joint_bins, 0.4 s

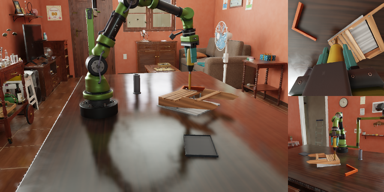R joints -12 25 8 82 -27 78 -16, 468 140 208, 13 1 -99, 25 -97 2, 37. Camera 73 -1130 382, 11 96 -27, 99 -12 -2

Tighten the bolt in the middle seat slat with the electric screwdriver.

128 128 128 127 127 130 127 73
